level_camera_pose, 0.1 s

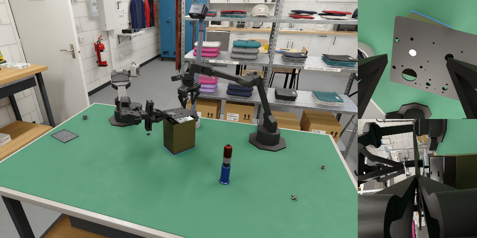R -59 510 1047, 92 13 38, -12 99 -7, 2. L 50 483 1119, -7 100 7, -64 1 -77, 66. Camera 1507, 0 45 89, 100 0 0
R485628512592513538488599493002 L513621530493600507436501423066

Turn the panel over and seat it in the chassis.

R485627513592514536488599492000
